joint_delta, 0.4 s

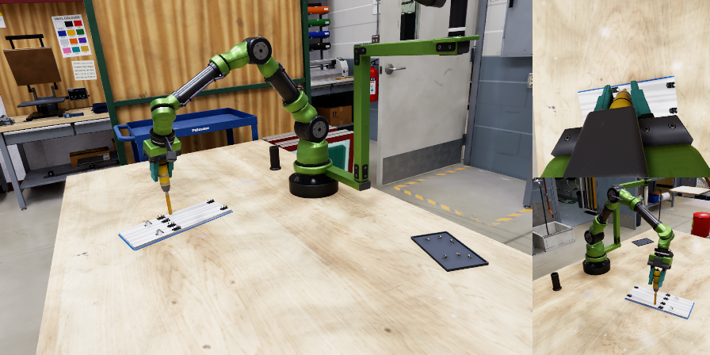R joints -4 31 -3 89 -46 68 73, 487 -75 142, 10 -41 -90, -97 -25 0, 34. Camera 621 1013 473, -38 -86 -33, -90 43 -8

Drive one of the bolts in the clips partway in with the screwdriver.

R500495500495500511490466
